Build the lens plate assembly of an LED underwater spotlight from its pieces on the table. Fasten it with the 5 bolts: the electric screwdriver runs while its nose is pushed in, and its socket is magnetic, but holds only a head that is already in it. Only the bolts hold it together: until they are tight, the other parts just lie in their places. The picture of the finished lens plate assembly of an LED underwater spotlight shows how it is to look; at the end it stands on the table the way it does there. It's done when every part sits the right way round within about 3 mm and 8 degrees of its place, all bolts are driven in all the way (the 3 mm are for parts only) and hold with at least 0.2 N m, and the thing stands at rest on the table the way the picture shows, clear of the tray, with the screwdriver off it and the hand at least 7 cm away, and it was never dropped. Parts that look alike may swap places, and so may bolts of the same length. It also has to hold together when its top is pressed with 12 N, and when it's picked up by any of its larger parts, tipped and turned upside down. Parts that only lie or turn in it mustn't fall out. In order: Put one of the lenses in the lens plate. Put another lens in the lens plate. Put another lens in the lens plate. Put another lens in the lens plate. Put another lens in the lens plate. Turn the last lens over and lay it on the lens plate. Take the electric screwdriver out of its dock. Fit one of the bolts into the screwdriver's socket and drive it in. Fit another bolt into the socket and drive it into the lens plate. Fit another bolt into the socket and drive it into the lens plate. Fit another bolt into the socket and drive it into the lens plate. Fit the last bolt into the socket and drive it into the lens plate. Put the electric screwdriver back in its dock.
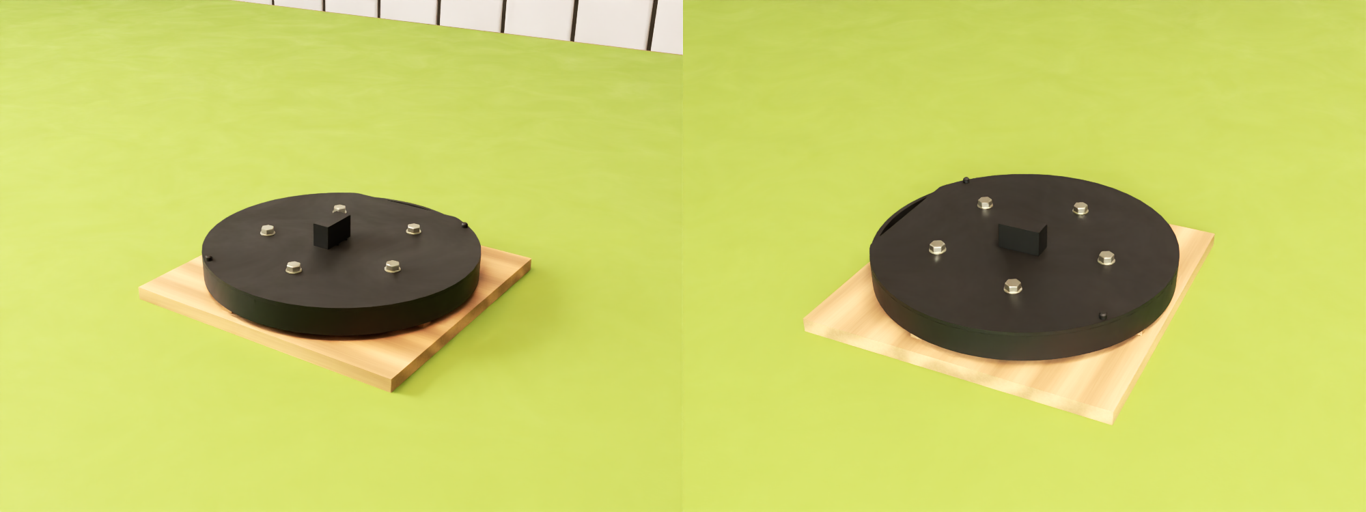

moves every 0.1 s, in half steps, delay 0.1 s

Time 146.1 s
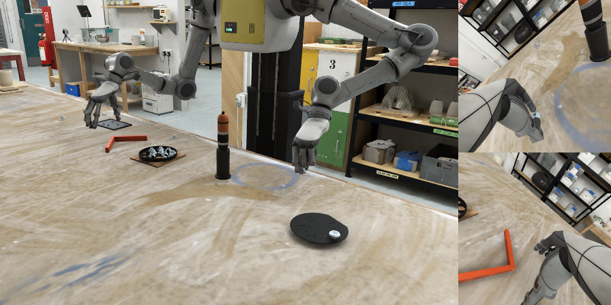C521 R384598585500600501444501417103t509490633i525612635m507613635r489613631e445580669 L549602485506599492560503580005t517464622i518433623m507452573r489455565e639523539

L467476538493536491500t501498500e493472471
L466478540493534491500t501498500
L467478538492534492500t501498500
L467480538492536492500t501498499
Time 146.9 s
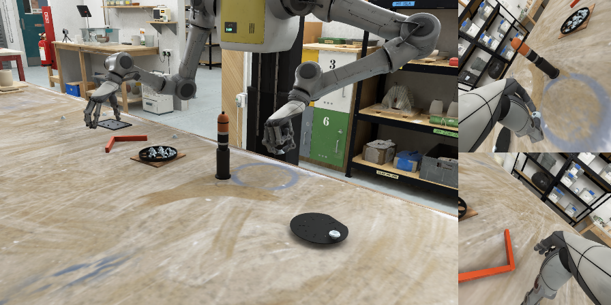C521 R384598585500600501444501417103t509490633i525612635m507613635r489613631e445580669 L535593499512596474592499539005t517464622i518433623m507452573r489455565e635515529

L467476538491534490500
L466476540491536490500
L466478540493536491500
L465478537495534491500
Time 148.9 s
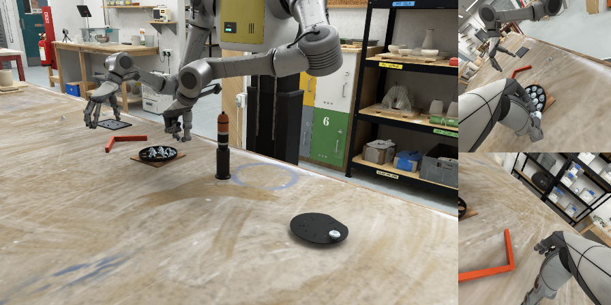C521 R384598585500600501444501417103t509490633i525612635m507613635r489613631e445580669 L456597528505600494566492425003t518463622i518434624m507452573r489455565e548524495

L417514517515526495500
L425512518514524497500
L434510518512522496500m500501501
L442510515510518498500i500502499r500500501
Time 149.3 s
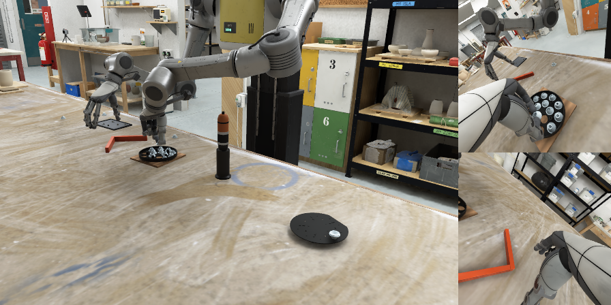C521 R384598585500600501444501417103t509490633i525612635m507613635r489613631e445580669 L439601532508600504551499414003t518462622i518434624m507452573r489455565e526527502

L453516513505512498500t500498499m500500501
L466522509503508499500m500500501
L478526506r500500501
L487526505500502500500i500503499m500500501
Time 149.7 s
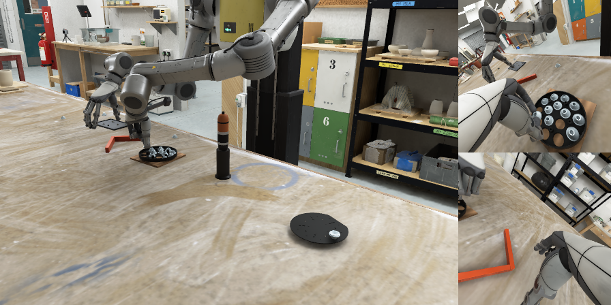C521 R384598585500600501444501417103t509490633i525612635m507613635r489613631e445580669 L429605535510599508543502410002t518462622i518434624m507453574r489455566e514529509

L496520505t500497500
L498512504r500500499
L499504502m500500499
Lt500498499
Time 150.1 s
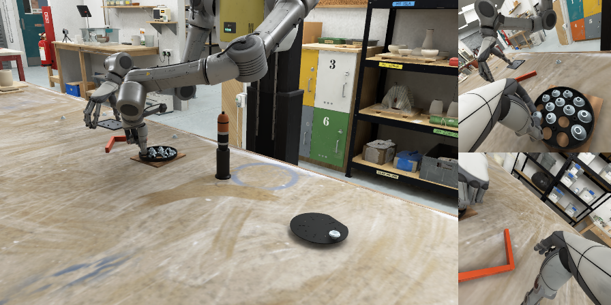C521 R384598585500600501444501417103t509490633i525612635m507613635r489613631e445580669 L428609535511599508542502409002t518462623i518435624m507453575r489455566e512531512

Li500502499m499500500
Lt500499499m500500502r500500501
Lr500501502
Li500501500m500500502
Lm500500502r500501502
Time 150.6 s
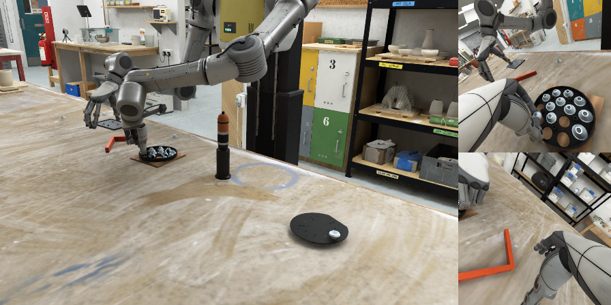C521 R384598585500600501444501417103t509490633i525612635m507613635r489613631e445580669 L428609535511599507542502409002t518462622i518435624m507453575r490456567e512531512

hold
hold
hold
Lm500500501r500500501
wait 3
Lm500500501
hold
hold
Lr500500501
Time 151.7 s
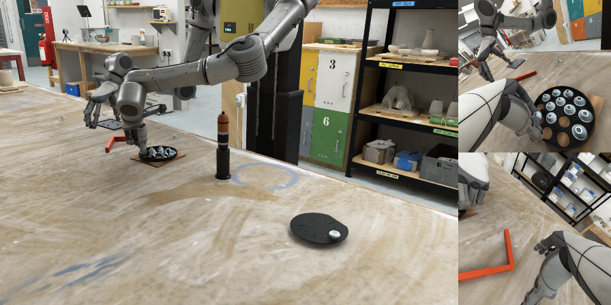C521 R384598585500600501444501417103t509490633i525612635m507613635r489613631e445580669 L428609535511599507542502409002t518462622i518435624m507454578r489457570e512531512

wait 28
L504500502501500503500
L504502500502500505500
L504504500502500505500
L502504501502500505500
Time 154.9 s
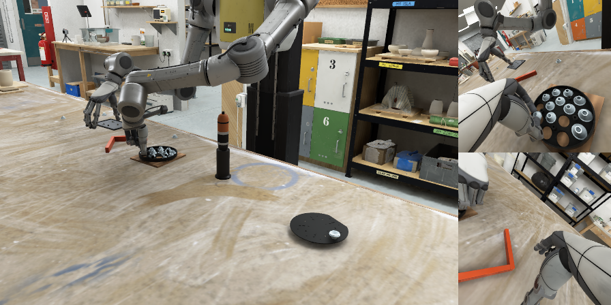C521 R384598585500600501444501417103t509490633i525612635m507613635r489613631e445580669 L428610535508599508542504409002t518462622i518435624m507454578r489457570e514532511

L502504501
L502502501
L502502501499500502500
hold
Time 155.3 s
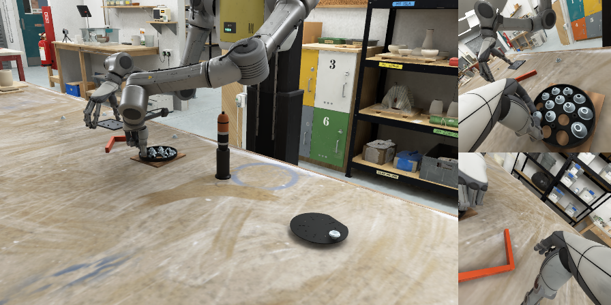C521 R384598585500600501444501417103t509490633i525612635m507613635r489613631e445580669 L427611535506599509542505409002t518462622i518435624m507454578r489457570e514533512

hold
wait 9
Lt500501500i500499499m500499501
Lt499505500i499497499r500500501
Lt499507500i500495500m500499502
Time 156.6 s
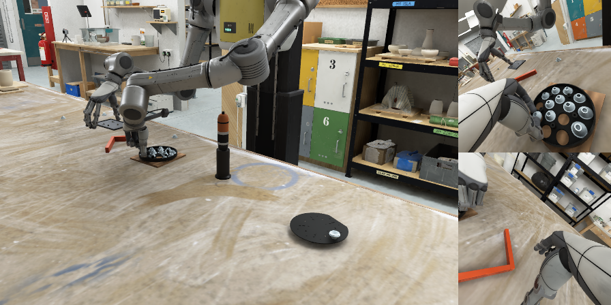C521 R384598585500600501444501417103t509490633i525612635m507613635r489613631e445580669 L427611535506599509542505409003t518463622i518434624m507453579r489457570e514533512

Lt499507500i499495500
hold
hold
hold
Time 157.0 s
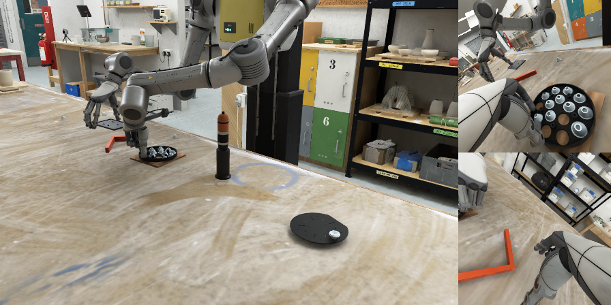C521 R384598585500600501444501417103t509490633i525612635m507613635r489613631e445580669 L427611535506599509542505409013t516470622i518428623m507452580r489457571e514533512

hold
L502494501e496492498
L502488501
L505478498
L509474495t500502500i500498500
